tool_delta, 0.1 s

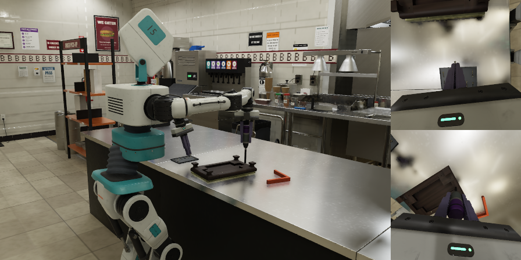R 276 420 1758, 0 100 1, 99 0 -15, 33. L -40 529 1895, 27 96 -6, -76 17 -63, 2. Base. Camera 588, 0 20 98, 100 0 0

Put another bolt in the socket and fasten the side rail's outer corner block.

R500500507500500500467 L524485495512513493498 B500500500
